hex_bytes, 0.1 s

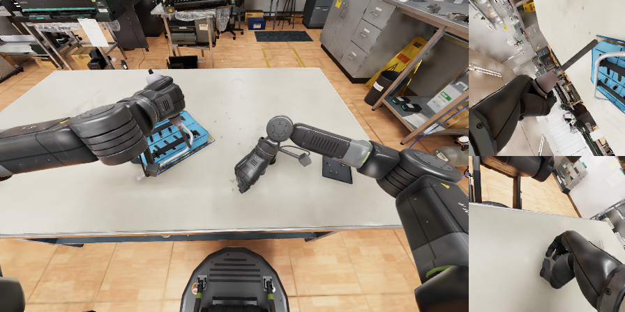R 50 492 231, -6 100 2, -71 -3 -70, 0, tips 18 36 106, 18 58 108, 7 44 74, -10 40 66, -21 39 59. L -194 243 366, -55 29 79, -83 -8 -55, 0, tips 36 -62 104, 20 -35 71, 5 -34 71, -9 -29 68, -21 -28 66. Base. Camera 1251, 0 81 59, 100 0 0

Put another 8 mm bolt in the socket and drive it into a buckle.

7F9805814800800800FFF800800800800800800800800800800800800800800800800800800800800800FFF800800800800800800800800800800800800800800800800800800
